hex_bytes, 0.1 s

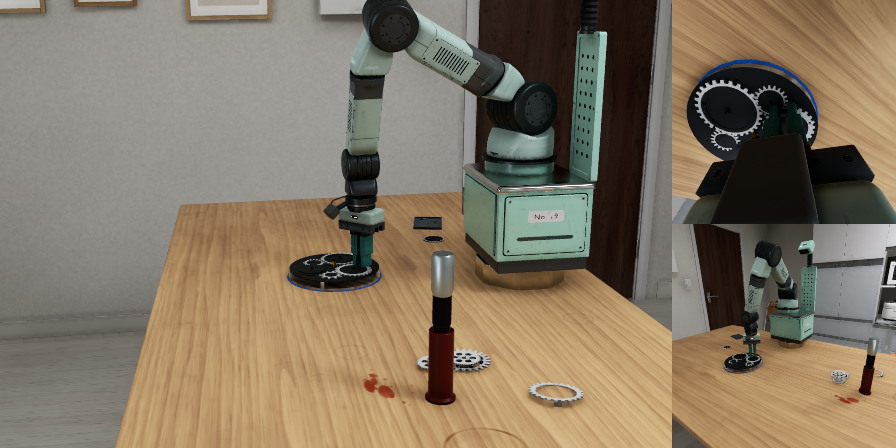R 50 555 1735, 1 100 1, 78 0 -63, 12. Camera 594, 0 26 97, 100 2 0

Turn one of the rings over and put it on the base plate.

800800800800800800C3E
